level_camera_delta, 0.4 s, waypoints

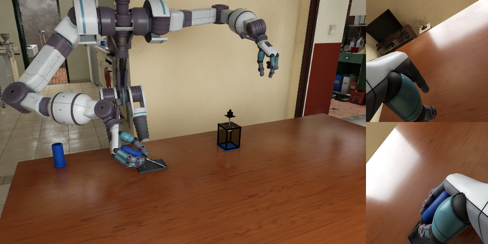R -159 473 950, 87 48 -13, -38 46 -80, 17, tips 21 38 153, 33 75 154, 9 74 155. L 434 227 1421, 0 100 0, -55 0 84, 19, tips 21 -31 153, 23 -85 155, 8 -54 93. Base. Camera 522, 0 33 94, 100 0 0

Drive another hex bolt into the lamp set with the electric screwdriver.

R501501500511506500485t503521493i497485494m499494498 L501501500501500500499t500500500i500500500m500500499 B500500500
